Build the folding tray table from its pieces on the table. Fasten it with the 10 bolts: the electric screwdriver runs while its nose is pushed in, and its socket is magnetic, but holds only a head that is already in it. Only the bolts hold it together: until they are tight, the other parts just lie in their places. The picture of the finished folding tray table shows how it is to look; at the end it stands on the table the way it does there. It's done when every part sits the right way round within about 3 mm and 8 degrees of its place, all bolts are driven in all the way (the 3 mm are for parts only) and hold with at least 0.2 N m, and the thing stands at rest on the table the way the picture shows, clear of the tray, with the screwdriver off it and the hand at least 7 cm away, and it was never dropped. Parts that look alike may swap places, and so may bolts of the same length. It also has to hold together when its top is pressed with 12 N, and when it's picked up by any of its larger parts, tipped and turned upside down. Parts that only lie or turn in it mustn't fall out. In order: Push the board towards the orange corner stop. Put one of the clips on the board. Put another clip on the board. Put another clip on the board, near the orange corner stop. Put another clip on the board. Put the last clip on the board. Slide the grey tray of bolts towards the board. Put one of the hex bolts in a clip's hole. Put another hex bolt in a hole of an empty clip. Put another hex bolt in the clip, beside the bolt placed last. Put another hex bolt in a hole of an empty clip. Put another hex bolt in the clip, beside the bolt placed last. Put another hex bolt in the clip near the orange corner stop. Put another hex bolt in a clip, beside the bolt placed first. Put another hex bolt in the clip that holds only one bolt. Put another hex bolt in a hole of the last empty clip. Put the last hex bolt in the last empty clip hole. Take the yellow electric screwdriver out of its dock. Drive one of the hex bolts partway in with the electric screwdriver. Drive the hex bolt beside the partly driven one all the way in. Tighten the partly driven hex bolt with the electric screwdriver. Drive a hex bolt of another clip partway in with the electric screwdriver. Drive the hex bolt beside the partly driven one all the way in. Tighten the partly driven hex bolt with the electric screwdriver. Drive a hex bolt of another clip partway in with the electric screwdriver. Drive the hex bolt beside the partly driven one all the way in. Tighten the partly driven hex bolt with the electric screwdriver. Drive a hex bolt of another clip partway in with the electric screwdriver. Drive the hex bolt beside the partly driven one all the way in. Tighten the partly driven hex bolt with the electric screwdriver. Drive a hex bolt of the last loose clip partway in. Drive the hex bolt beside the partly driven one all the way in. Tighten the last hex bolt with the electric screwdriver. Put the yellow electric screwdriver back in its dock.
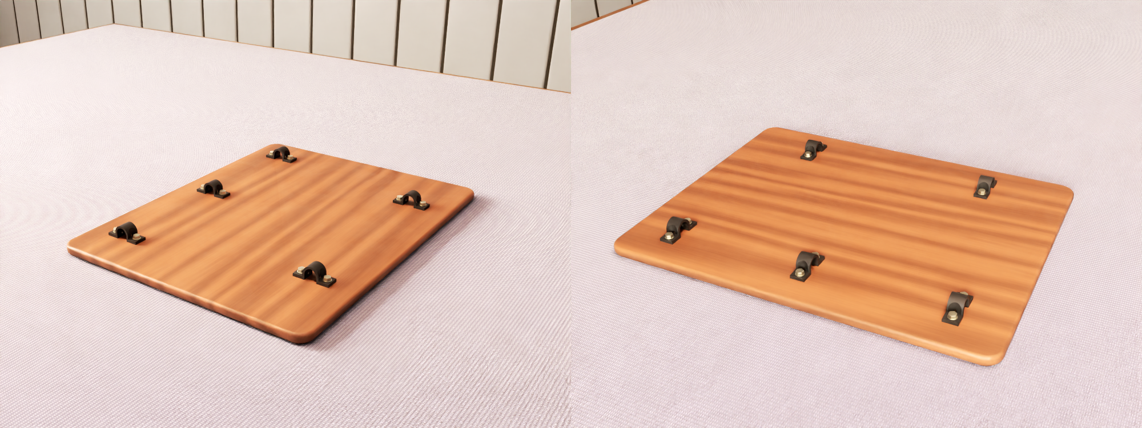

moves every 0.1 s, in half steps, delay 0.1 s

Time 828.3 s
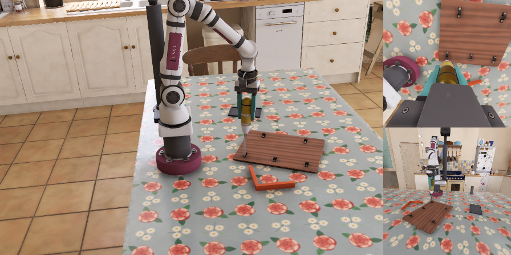C527 R538666581497600497592502460036

hold
hold
R500498500
hold
hold
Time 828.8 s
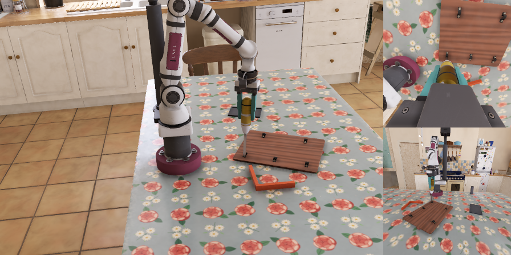C527 R538666581497600498592502460036

hold
hold
hold
hold
hold
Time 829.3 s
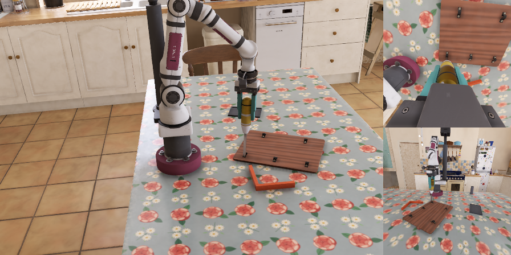C527 R538666581497600498592502460036

hold
hold
hold
R498498498
R497500496502500500500
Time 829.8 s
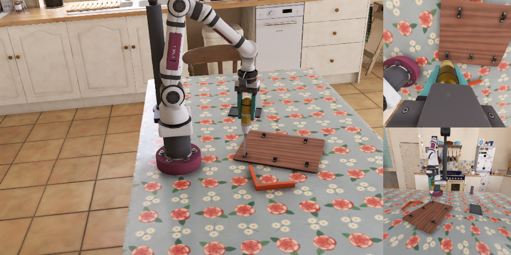C527 R538666580497600498592501460036

R494500493504500499500
R494500491505502497500
R492500491505502497500
R492498491505500497500
R492498491505500497500
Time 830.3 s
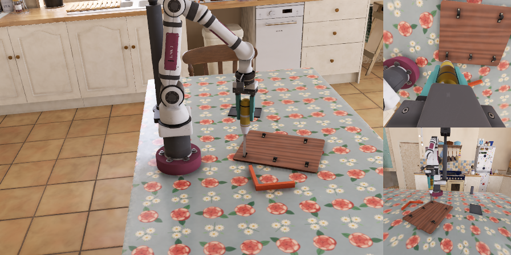C527 R537666579501600503591500460036

R492500491505500497500
R494500493505500497500
R495500495504498499500
R497498496502498500500
R498498498502500500500
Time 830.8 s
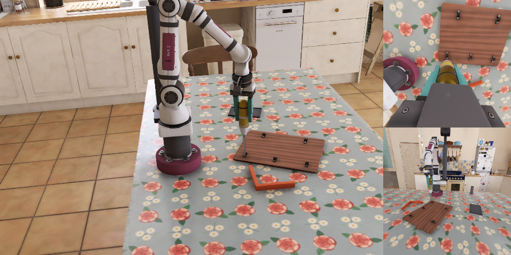C527 R536666577504600508592499460036

hold
R500500500
hold
hold
hold
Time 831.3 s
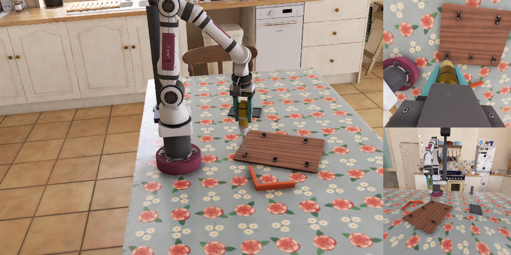C527 R536666577504600509592499460036

hold
hold
hold
hold
hold
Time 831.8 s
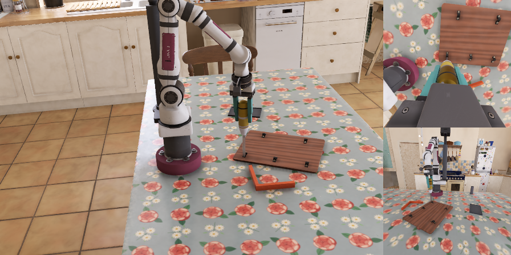C527 R536666577504600509592499460036

hold
hold
hold
hold
hold
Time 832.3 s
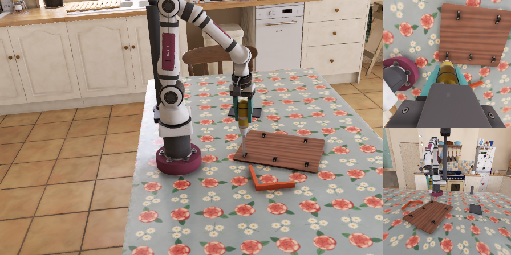C527 R536666577504600509592499460036

hold
hold
R500500500
hold
hold
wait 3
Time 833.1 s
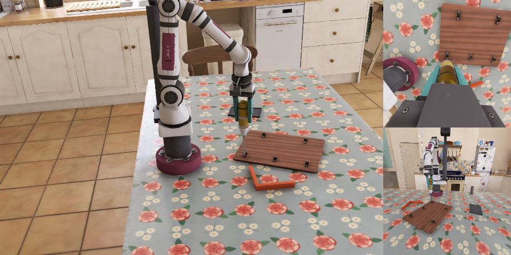C527 R536666577504600509592499460036

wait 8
R502500502
hold
R501498504
R498498502
R496500501
R498500498
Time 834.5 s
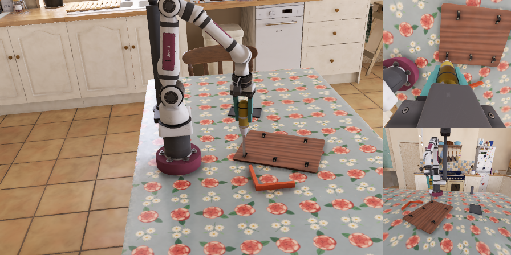C527 R536666577504600508592499460036

R497498496
R499498496
R502500498
R504500499
hold
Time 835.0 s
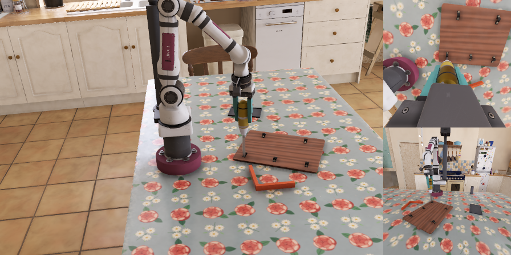C527 R536666577504600509592500460036

R502500502
R500498502
hold
hold
R500500500
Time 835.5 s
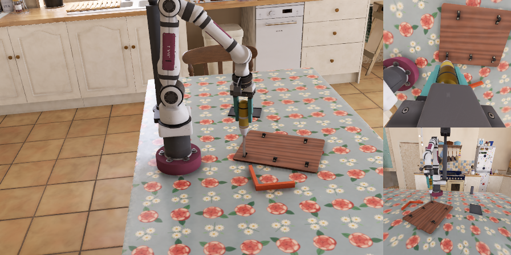C527 R536666577504600508592500460036

hold
hold
R500498500
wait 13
R498498498
hold
hold
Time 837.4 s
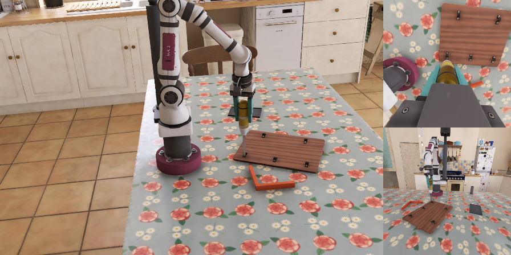C527 R536666577505600509592499460036

hold
hold
hold
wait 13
R502500502
R501500504
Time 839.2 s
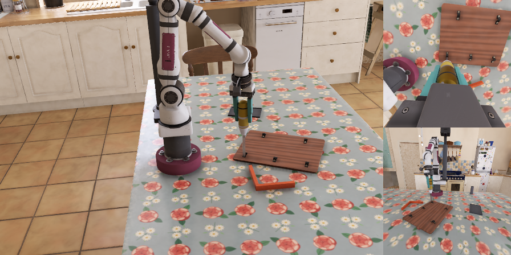C527 R536666577504600508592499460036

hold
R496498503
R496498501
R496500499
R497500496
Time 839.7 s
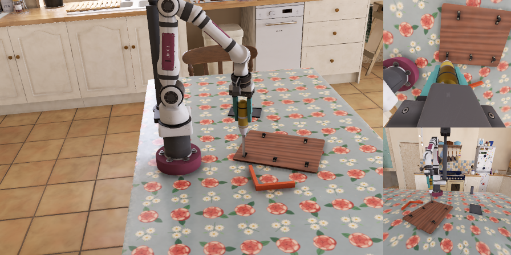C527 R535666577505600508592499460036

R499500496
R501500496
R504500497
R504500499
R502498502
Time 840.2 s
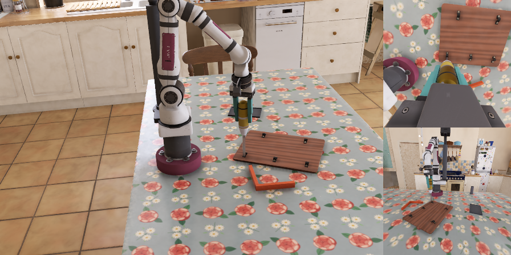C527 R536666577504599509592500460036

R500498502
hold
R498500500
hold
hold
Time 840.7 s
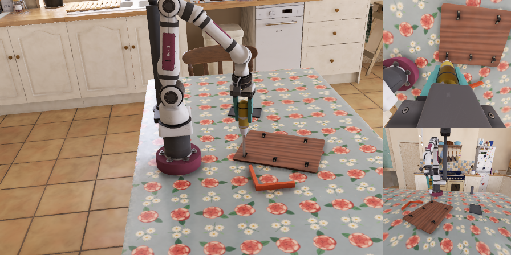C527 R536666577505600508592499460036

R500498500
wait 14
R500500500
hold
hold
hold
hold
hold
hold
hold
hold
hold
hold
hold
hold
hold
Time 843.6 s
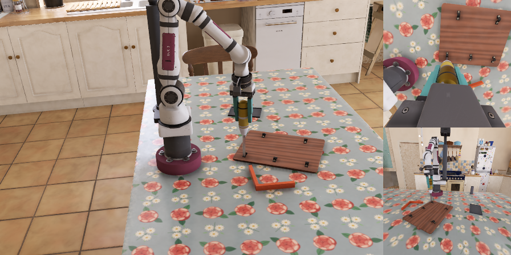C527 R536666577504600508592499460036

hold
R498502500
R498504500
R500506500
R500508500
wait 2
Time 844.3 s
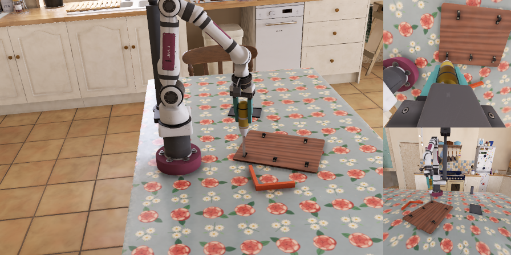C527 R536667577504600508592499460036

hold
hold
hold
hold
hold
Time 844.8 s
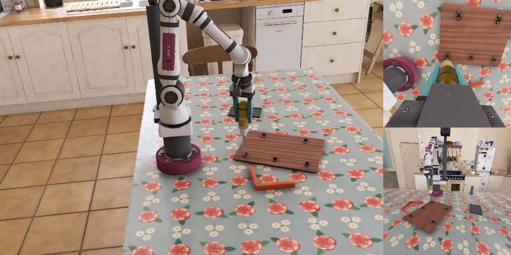C527 R536667577504600508592499460036

hold
hold
hold
hold
hold
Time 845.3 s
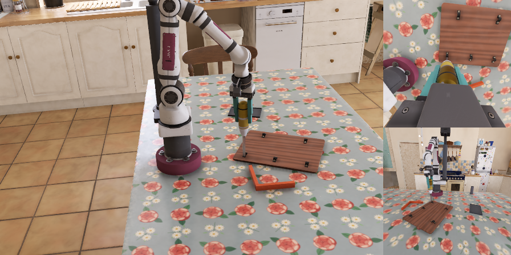C527 R536667577504600508592499460036

R500502500
R500498498
hold
hold
R500500500
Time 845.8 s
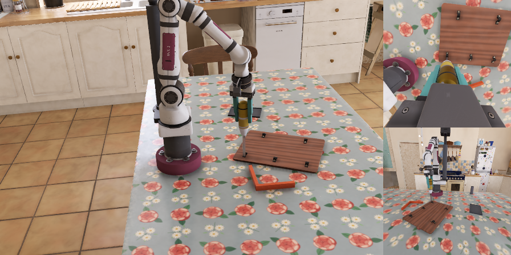C527 R536667577504600509592499460036

hold
hold
hold
hold
hold
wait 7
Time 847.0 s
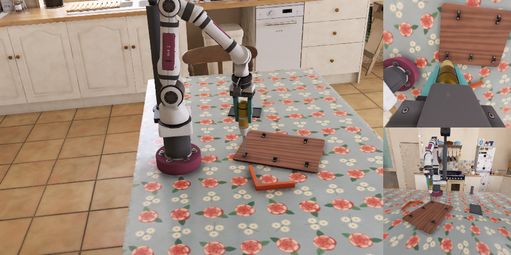C527 R536667577504600509592499460036

hold
R500502500
R500504500
R498506500
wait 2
R500504498
hold
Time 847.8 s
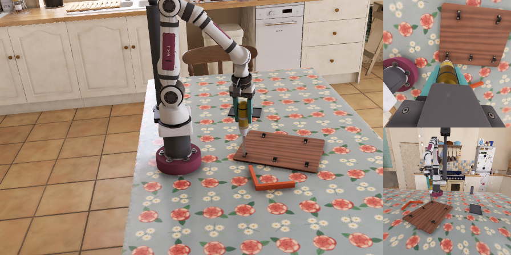C527 R536667577505600508592499460036

R500506500
hold
hold
hold
hold
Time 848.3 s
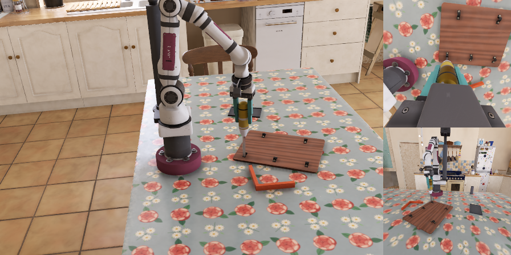C527 R536668577504600508592499460036

R498506498
hold
R500506500
hold
hold
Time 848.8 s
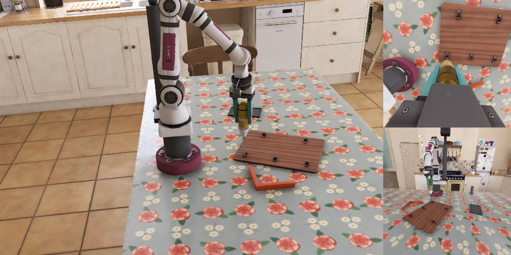C527 R536668577504600509592499460036

hold
hold
R498506500
hold
hold
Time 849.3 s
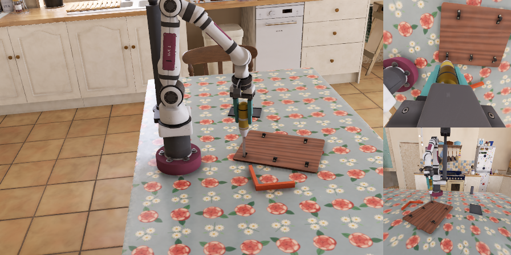C527 R536668577504600508592499460036

R500506498
hold
hold
hold
hold
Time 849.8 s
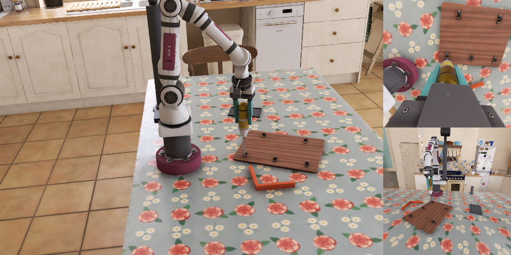C527 R536668577504600509592499460036

hold
R500506500
hold
hold
hold
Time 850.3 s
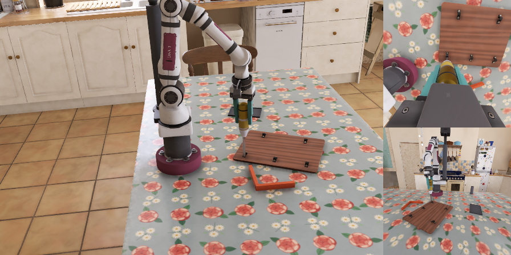C527 R536668577504600509592499460036

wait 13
R504502497501500504500
R511494496501500506500
R521496492504500511500
R528502488508502517500
R534506485508502519500
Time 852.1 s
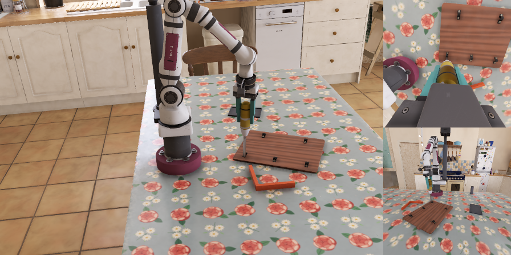C527 R538667576498599511592506460036

R535508483508500519500
R533512483508500519500
R530514486508500517500
R526512489507500515500
R526508489505500515500
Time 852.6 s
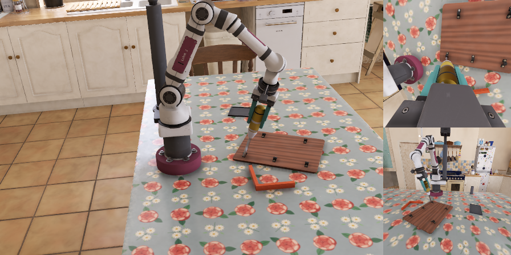C527 R546669573476595521587531462036

R519506492504500511500
R511504494503500505500
R505498497500500502500
R500492500500500500500
R498486502
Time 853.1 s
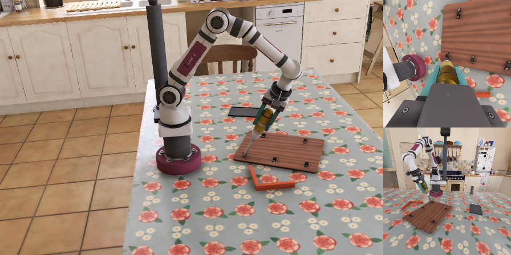C527 R550670571465590525583542464036

R497484505499500496500
R489480517493498487500
R477476529489498476500
R465476538485500466500
R453482540481500459500
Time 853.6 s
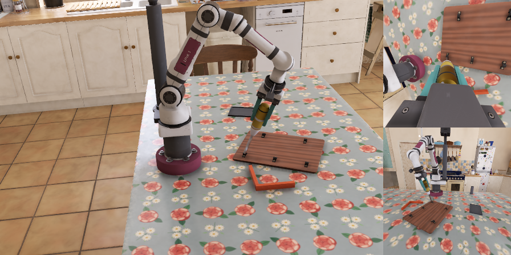C527 R547666574475595520587531463036

R456486535484500462500
R469490527490500471500
R483494516495500487500
R493496506499500496500
hold
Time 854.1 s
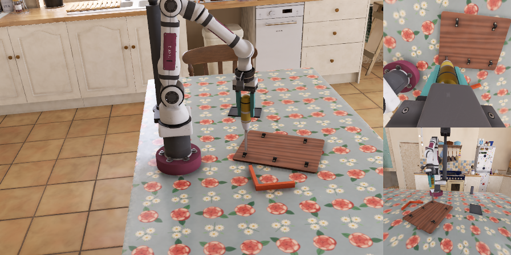C527 R538663582504600508592500460036

hold
R500498500
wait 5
R500500500
R498504500
R498508500
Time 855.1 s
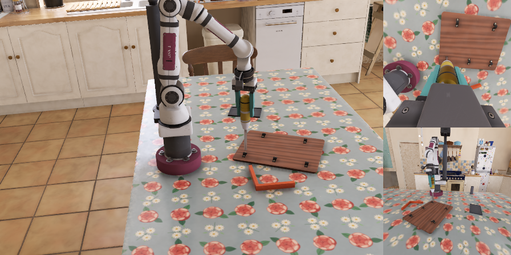C527 R538663582504600509592500460036

R500508500
R500506500
R500506500
R500506500
R500506500
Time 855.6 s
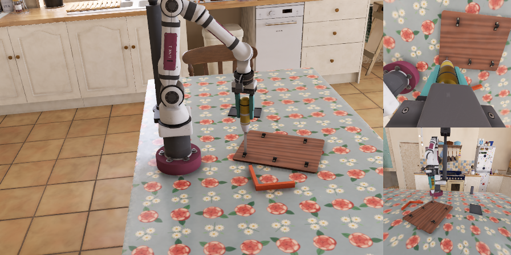C527 R538666582504600509592500460036

R500508498
hold
R498502500498500500500
R498504500
hold
